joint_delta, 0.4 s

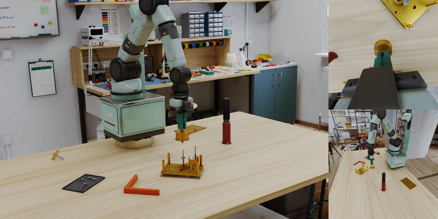R joints -11 31 4 133 -7 17 17, 336 56 153, 0 0 -100, 6 -100 0, 6. Camera 1736 -913 624, -82 52 -23, 54 84 -4

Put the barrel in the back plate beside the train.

R668501608447388568196494
